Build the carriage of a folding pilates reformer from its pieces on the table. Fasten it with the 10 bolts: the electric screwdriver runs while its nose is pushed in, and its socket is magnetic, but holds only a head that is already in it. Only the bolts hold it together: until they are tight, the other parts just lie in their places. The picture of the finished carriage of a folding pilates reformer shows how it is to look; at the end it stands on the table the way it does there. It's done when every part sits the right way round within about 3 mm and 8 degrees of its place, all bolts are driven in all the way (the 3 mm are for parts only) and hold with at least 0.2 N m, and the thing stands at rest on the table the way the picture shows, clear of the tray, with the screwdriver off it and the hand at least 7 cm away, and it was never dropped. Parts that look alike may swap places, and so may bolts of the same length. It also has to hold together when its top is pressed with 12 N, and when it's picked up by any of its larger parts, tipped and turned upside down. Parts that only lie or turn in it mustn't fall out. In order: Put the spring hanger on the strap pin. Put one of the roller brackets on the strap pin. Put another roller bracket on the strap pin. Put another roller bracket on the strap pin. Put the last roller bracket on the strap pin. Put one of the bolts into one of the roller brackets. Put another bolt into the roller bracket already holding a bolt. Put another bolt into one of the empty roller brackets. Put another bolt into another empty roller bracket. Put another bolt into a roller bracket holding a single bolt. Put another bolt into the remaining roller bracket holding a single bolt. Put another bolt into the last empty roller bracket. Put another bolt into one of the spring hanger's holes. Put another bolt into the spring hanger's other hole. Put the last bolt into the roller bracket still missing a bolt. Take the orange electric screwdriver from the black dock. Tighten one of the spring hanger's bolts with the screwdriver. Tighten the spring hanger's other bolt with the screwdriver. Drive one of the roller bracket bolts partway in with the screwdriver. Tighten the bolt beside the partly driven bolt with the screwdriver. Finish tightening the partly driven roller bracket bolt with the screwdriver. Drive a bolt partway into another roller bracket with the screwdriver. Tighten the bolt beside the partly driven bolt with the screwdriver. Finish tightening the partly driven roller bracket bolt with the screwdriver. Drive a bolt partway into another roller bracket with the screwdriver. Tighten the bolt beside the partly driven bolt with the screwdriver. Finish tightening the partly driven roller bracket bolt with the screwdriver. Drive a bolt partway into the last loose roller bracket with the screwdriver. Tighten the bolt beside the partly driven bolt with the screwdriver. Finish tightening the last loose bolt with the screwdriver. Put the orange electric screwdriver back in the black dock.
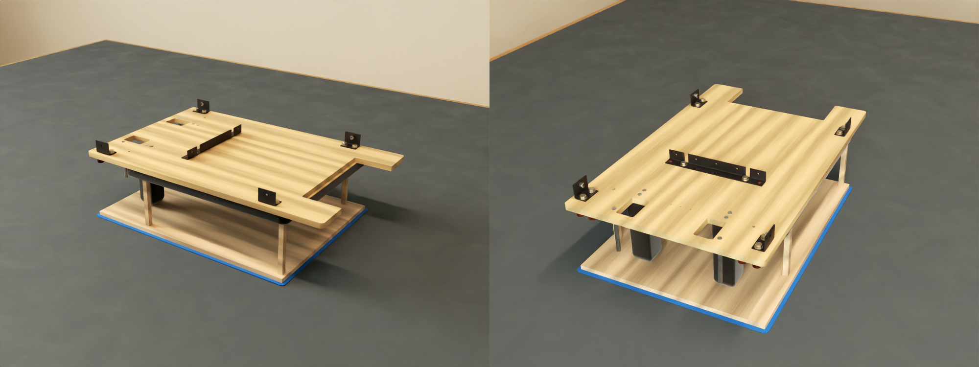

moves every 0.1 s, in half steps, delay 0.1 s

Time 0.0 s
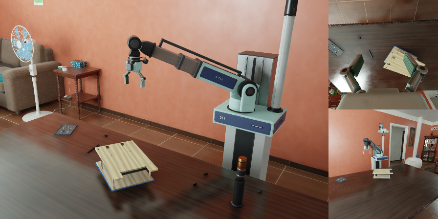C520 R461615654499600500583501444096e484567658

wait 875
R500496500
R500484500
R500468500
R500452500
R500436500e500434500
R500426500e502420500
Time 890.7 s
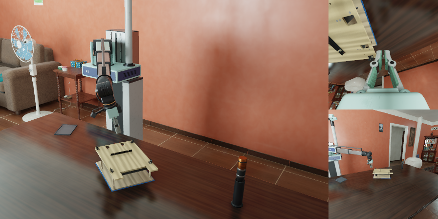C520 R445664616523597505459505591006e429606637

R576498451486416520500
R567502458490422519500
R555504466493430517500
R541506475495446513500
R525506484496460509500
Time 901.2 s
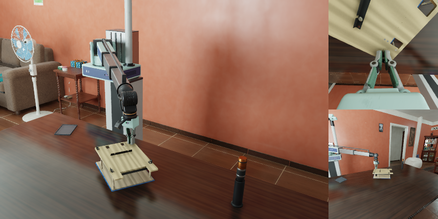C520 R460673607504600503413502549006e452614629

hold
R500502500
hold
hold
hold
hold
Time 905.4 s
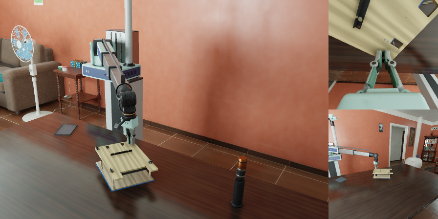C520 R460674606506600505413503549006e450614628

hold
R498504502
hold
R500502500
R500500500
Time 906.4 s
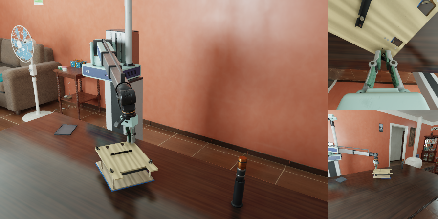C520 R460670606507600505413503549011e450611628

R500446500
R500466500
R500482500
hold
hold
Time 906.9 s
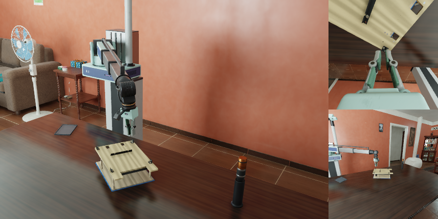C520 R460661606507600505413503549011e450603628

hold
hold
hold
hold
hold
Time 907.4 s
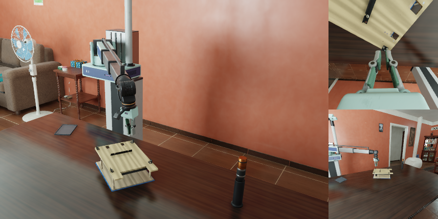C520 R460661607507600505413503549011e450602628

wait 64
R500496500
R500490500
R500474498500500500540
R498454498500500500540
R498428500500500500540
R498406500500500500540
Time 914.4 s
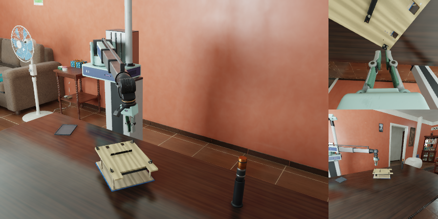C520 R460654606507600505413503549032e450597628

R500400502500500500524
R500408502
R500430500
R500452500
R500472500
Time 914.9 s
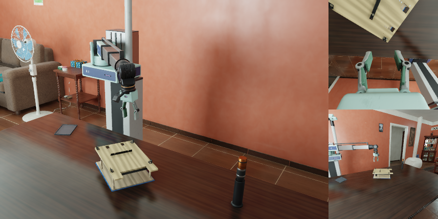C520 R460638606507600505413503549056e450582628

hold
hold
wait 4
B500501500
B500506500
B500514500
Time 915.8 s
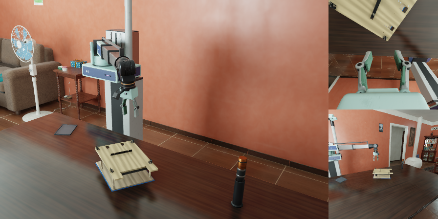C520 R460636606507600505413503549056e450580627

B500523500
B500531500
B500538499
B500544499
B500550500
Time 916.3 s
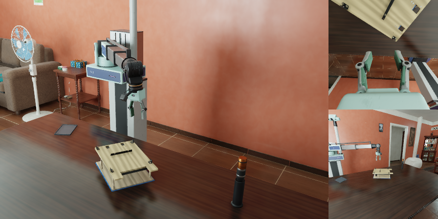C520 R472636598507600505413504549056e465580617

B500556500
B500561499
B500564499
B500567500
B500569500
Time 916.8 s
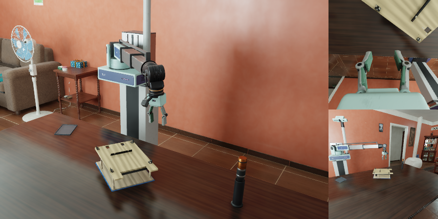C520 R499636579507600505413503549056e492580599

B500570499
B500570499
B500570499
B500569499
B500566500
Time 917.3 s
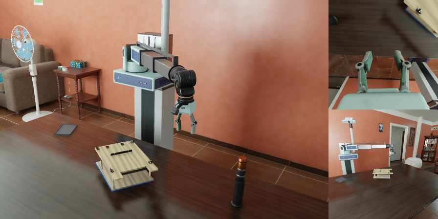C520 R527636560507600505413503549056e517580581

B500562500
B500558499
B500553499
R500500500 B500547500
B500541500
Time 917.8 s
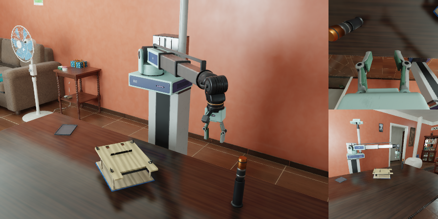C520 R556636539507600505413503550056e549580560

B500534500
B500527500
B500519500
B500511499
hold
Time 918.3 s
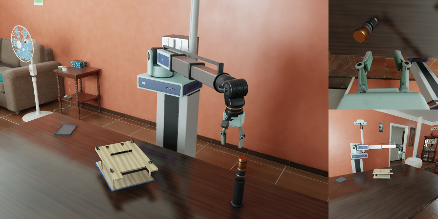C520 R569636531507600505413503550056e559580552

hold
hold
hold
hold
hold
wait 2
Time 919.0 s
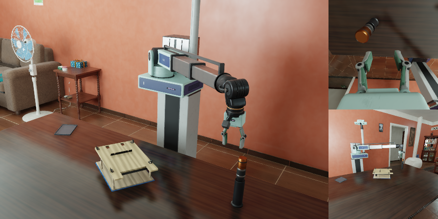C520 R569636531507600505413503550056e559580552

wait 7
R500500498
R503500494
R507500485500502502500
R511500474497504504500
R518500461497506506500
R522504447495508505500
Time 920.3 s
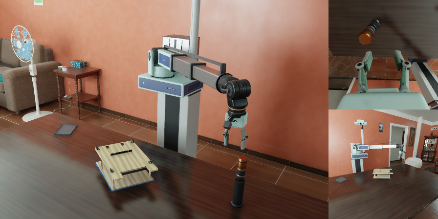C520 R571636527506600504414503551056e562580549

R525508442495508507500
R525512444495508507500
R521510455
R514510468497504504500
R508506479
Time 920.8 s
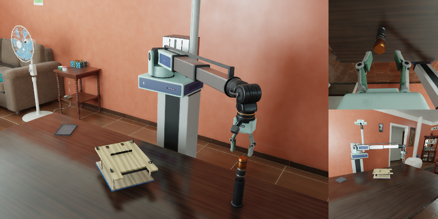C520 R575638517502600501417501555056e568582541

R504504491498502502500
R503502496
hold
hold
hold
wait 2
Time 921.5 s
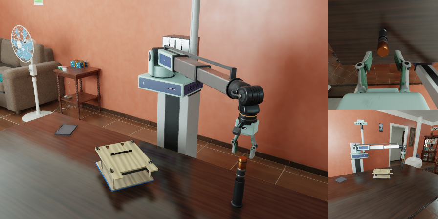C520 R576638516501600500417501556056e569582540

hold
R500502500
R500508500
R500518500
R500534498
R500550498
R502568498
R502578500
